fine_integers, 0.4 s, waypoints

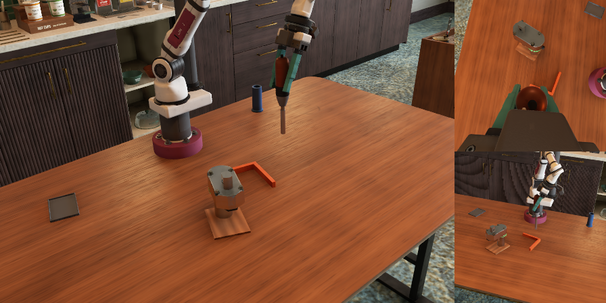R 416 87 315, 2 -39 -92, -100 -6 1, 36. Camera 1208 -676 737, -70 52 -49, 61 79 -5
41643,8685,31539,20620,-19382,4143,3615

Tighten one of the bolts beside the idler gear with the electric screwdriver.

42721,-6952,32307,18263,-20960,3949,0
